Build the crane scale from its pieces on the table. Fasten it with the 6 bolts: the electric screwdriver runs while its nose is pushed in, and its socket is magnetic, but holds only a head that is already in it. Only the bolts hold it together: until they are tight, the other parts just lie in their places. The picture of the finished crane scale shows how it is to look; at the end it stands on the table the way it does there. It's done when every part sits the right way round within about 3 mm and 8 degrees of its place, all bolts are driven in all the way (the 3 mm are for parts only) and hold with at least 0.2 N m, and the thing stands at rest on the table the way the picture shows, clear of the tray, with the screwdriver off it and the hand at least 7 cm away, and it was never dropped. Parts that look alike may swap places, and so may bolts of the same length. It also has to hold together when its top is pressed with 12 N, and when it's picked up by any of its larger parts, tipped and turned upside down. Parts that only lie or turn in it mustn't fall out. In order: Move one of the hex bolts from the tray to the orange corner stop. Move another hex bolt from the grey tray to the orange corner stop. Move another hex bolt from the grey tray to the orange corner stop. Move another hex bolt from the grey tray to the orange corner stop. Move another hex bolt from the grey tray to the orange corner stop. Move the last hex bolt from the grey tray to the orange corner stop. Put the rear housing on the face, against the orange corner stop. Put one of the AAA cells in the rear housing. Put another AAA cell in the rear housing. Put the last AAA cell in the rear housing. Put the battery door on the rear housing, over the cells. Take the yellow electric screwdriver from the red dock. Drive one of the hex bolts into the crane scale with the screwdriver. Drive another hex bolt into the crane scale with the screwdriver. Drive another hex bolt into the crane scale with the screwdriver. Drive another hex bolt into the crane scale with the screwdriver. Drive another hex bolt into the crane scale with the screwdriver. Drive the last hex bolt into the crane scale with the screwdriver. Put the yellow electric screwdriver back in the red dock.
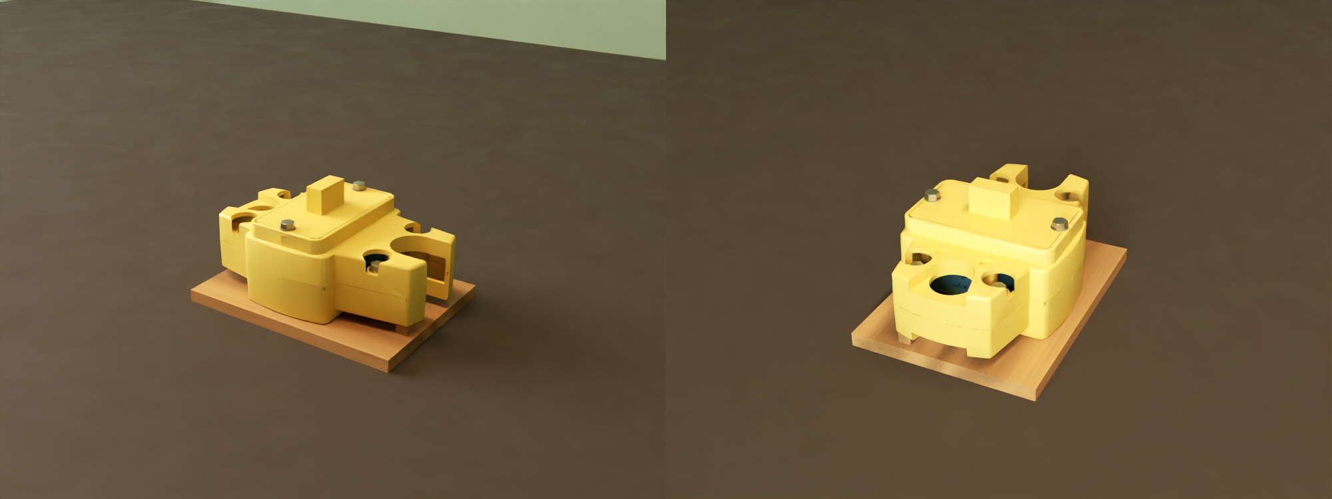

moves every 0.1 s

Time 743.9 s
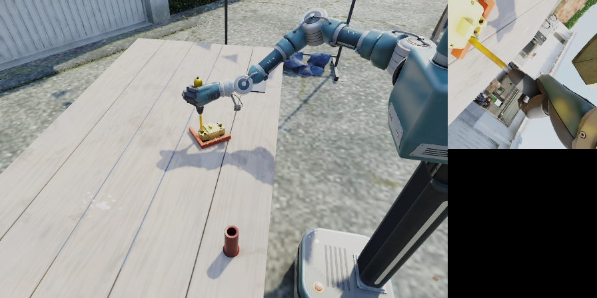C543 R463644488415507553449514415000t512546622i517553624m506540573r490539571l478538569e581591510

R501507498
R501507498
R501507499
R502508499
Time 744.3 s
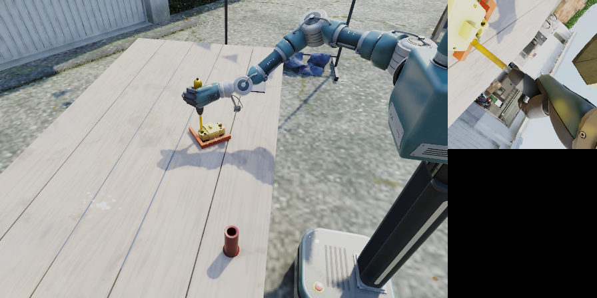C543 R463645488415508553449514415000t512546622i517553624m506540573r490539571l478538569e580592510

hold
R503507500
R504508499
hold
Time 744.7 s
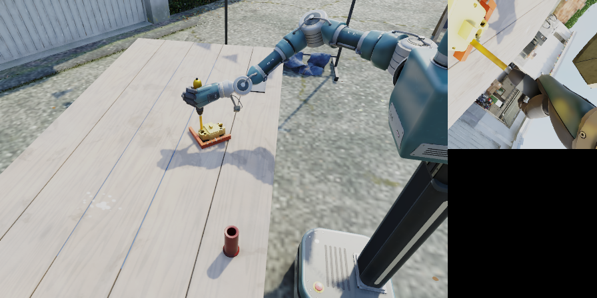C543 R463645488415508553449514415000t512546622i517553624m506540573r490540571l477538569e580592510

R503509498
hold
R503510498
hold
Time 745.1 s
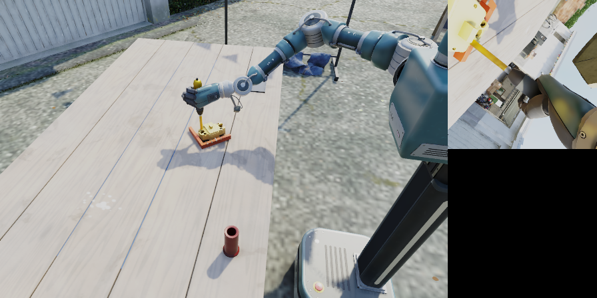C543 R462646488415508553449513415000t512546622i517553624m506540573r490540571l477538569e580593510

R503511498
hold
hold
hold
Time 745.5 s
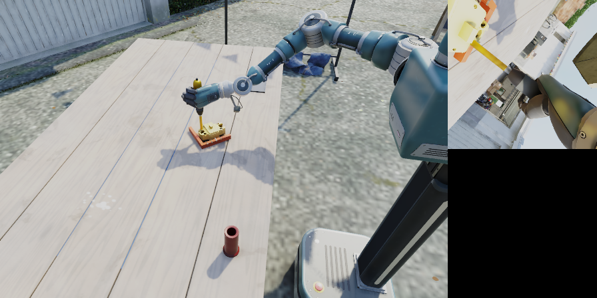C543 R462646488415509553449514415000t512546622i517553624m506540573r490540571l477538569e580593509

R503511498
R503511497
hold
hold
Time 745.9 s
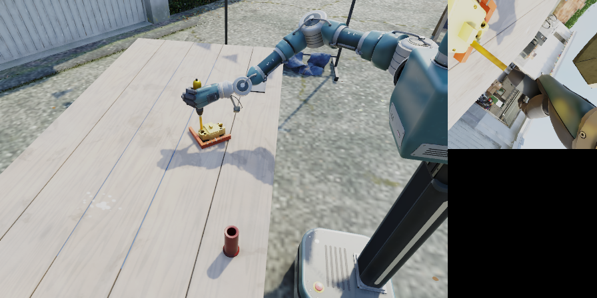C543 R462646488415509553449514415000t512546622i517553624m506540573r490540571l477538569e580593509

hold
hold
hold
hold
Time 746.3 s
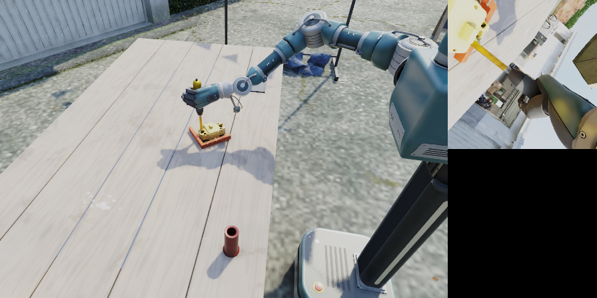C543 R462646488415509552449514415000t512546622i517553624m506540573r490540571l477538569e580593509

hold
hold
hold
hold
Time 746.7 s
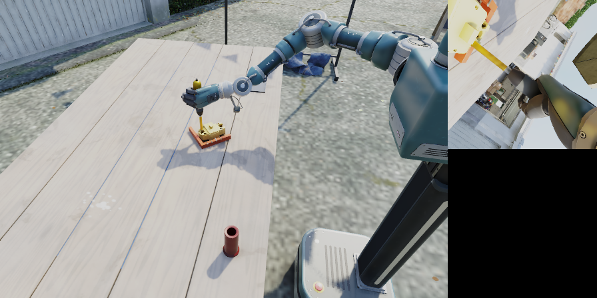C543 R462646488415509552449514415000t512546622i517553624m506540573r490540571l477538569e580593509

hold
hold
hold
hold
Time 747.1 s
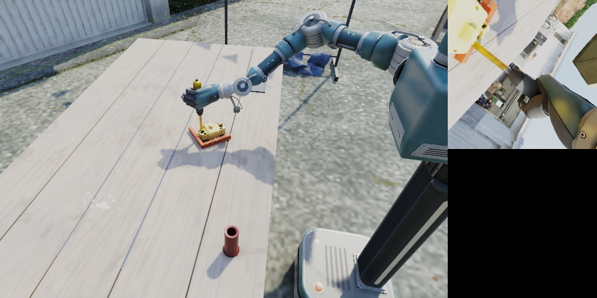C543 R462646488415509552449514415000t512546622i517553624m506540573r490540571l477538569e580593509

hold
hold
hold
hold
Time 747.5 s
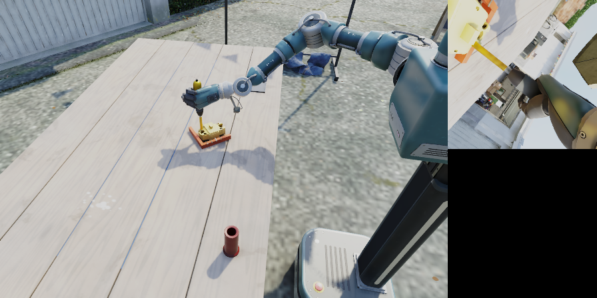C543 R462647488415509552449514415000t512546622i517553624m506540573r490540571l477538569e580593509

hold
hold
hold
hold
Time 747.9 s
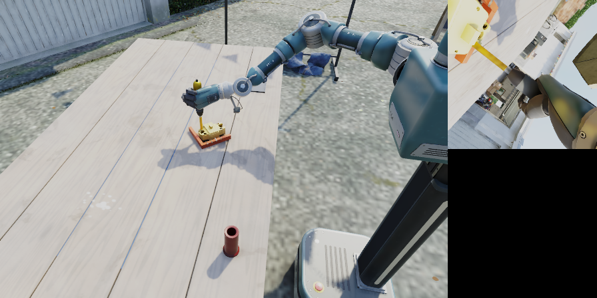C543 R462647488415509552449514415000t512546622i517553624m506540573r490540571l477538569e580593509

hold
hold
R503508499
hold
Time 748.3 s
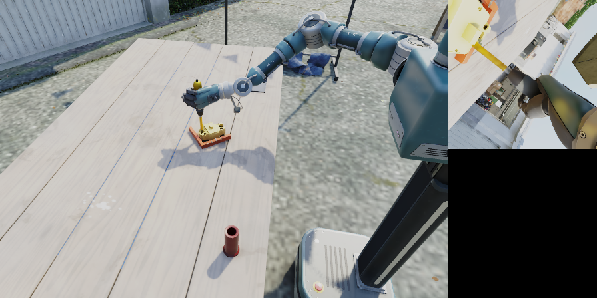C543 R462647488415509552449514415000t512546622i517553624m506540573r490540571l477538569e580593509

hold
hold
hold
hold
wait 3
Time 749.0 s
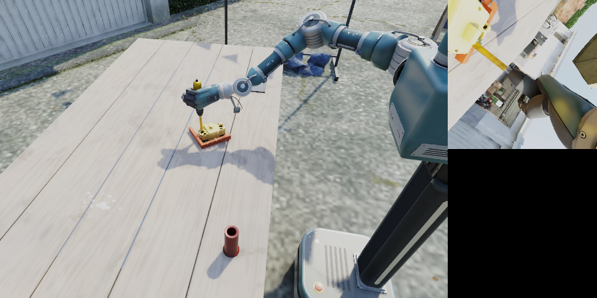C543 R462647488415509553449514415000t512546622i517553624m506540573r490540571l477538569e580593509

hold
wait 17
R506510500500500504500
R509512503499500506500
R513512504498500509500
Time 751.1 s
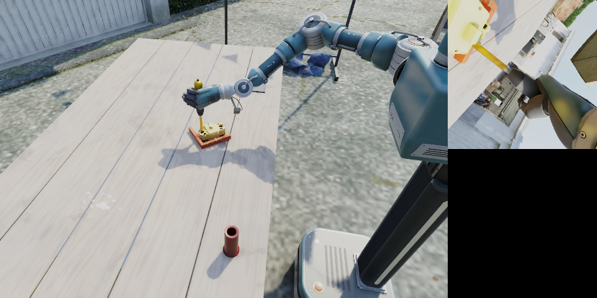C543 R463647488415507553448511415000t512546622i517553624m506540573r490540571l477538569e581595510

R516512504497500511500
R516513504497500512500
R515514503498500512500
R513514502499500510500
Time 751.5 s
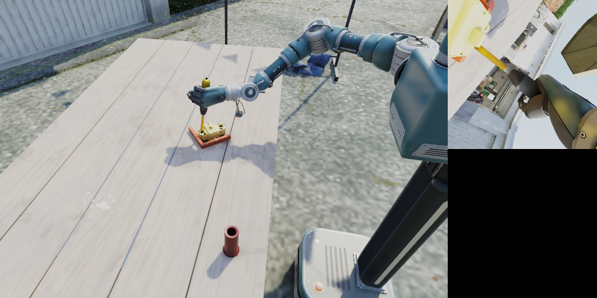C543 R468646491415499553447498415000t512546622i517553624m506540573r490540571l477538569e586600513

R511514501500500508500
hold
R506515499
hold
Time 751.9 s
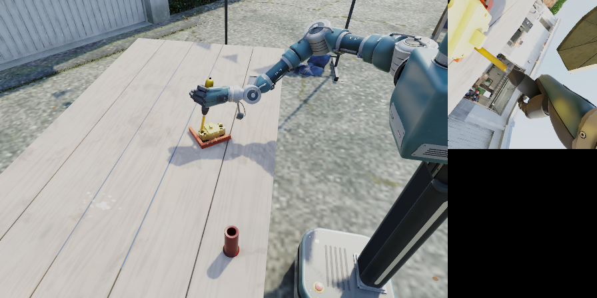C543 R470646491415496553448494415000t512546622i517553624m506540573r490540571l477538569e587602513

hold
hold
R505514499502500503500
R506514500502500504500
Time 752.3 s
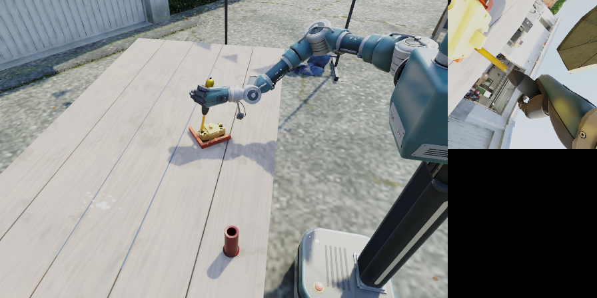C543 R470646491415497553448493415000t512546622i517553624m506540573r490540571l477538569e587602513

R507514500502500505500
R508514500502500505500
R508515500502500505500
R507515501502500505500
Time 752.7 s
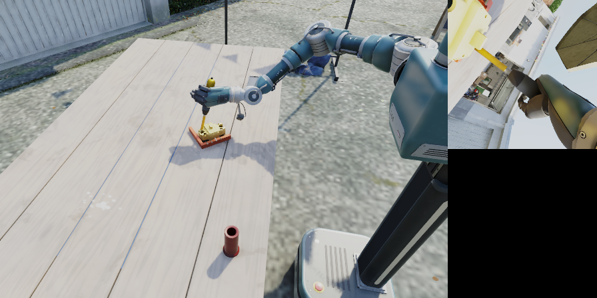C543 R471646492415495553447491415000t512546622i517553624m506540573r490540571l477538569e588603513

R507515501
R507515501502499504500
hold
hold
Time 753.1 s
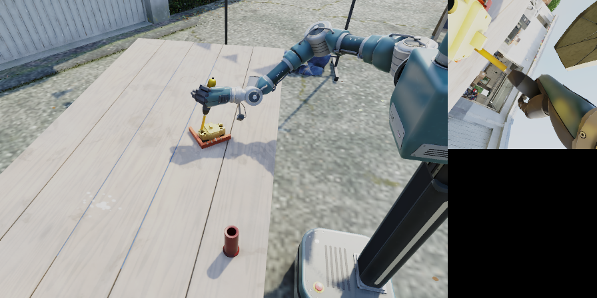C543 R471646492415494553448490415000t512546622i517553624m506540573r490540571l477538569e588603514

R505515500503500504500
hold
hold
hold
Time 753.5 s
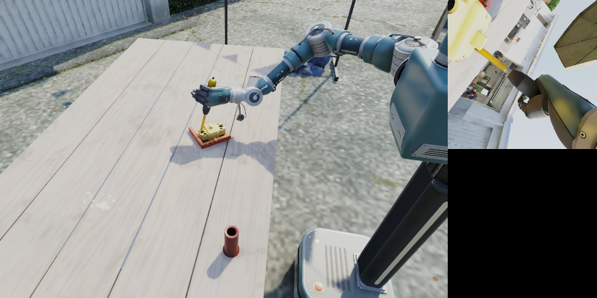C543 R472646492416494553447489416000t512546622i517553624m506540573r490540571l477538569e588603514

R506515500
R506515500502500504500
R506516501502500505500
R506516501502499505500
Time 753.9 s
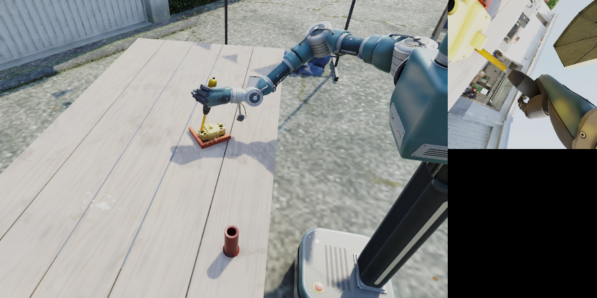C543 R472645492416493554447488416000t512546622i517553624m506540573r490540571l476538569e588604514

R507515500
hold
R506515500503500504500
hold
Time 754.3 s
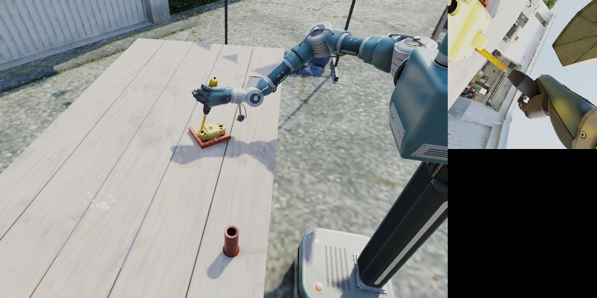C543 R472645492416492553448487416000t512546622i517553624m506540573r490540571l476538569e589604514

hold
hold
hold
hold
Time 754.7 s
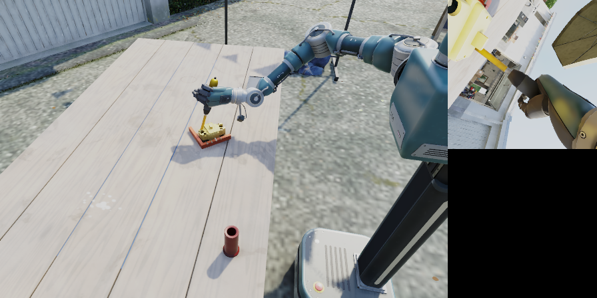C543 R473645493416492553448487416000t512546622i517553624m506540573r490540571l476538569e589604514

hold
R505515500502500504500
R506516500
R507516499502500505500
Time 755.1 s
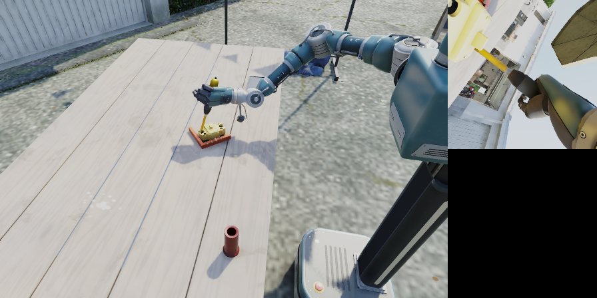C543 R473645493416492554448485416000t512546622i517553624m506540573r490540571l476538569e589605514

R507516499
R507516499503499504500
R506516499503499504500
R506517499
